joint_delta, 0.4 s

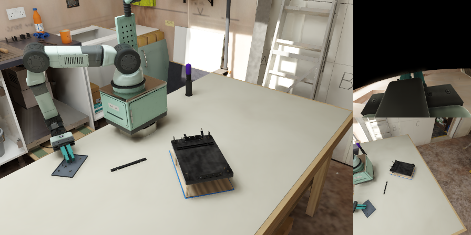R joints 117 75 -8 111 80 71 -8, -16 -386 21, 87 -24 -42, 27 96 0, 12. Camera 1074 -875 838, -59 64 -50, 75 66 -3

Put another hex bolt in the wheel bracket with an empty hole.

R500500500500500500500488
